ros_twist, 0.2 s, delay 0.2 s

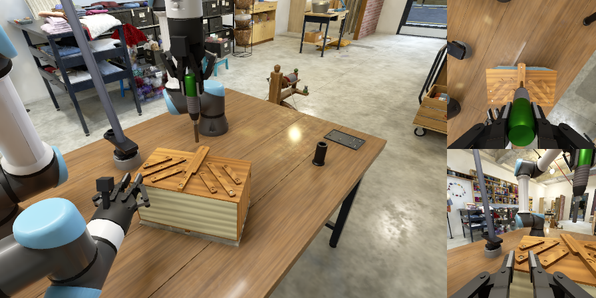R 352 -133 199, -67 75 -1, 75 67 0, 22. L 382 63 400, -1 0 -100, 87 50 -1, 31. Camera 854 -306 619, -58 58 -57, 72 70 -3

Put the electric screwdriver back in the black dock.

right_twist: {linear: {x: 0.000, y: 0.000, z: 0.000}, angular: {x: 0.00, y: 0.00, z: 0.00}}
right_gripper: {position: 0.022}
left_twist: {linear: {x: 0.068, y: 0.183, z: -0.043}, angular: {x: 0.00, y: 0.00, z: 0.00}}
left_gripper: {position: 0.021}
